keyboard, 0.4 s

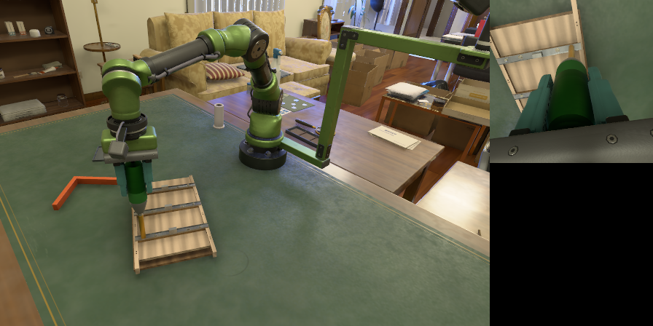R -203 391 514, -1 100 -3, -95 -2 -31, 38. Camera 1331, 3 53 85, 100 -5 0

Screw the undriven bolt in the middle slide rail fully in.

> d9 r1 w10 k4 j4 x10
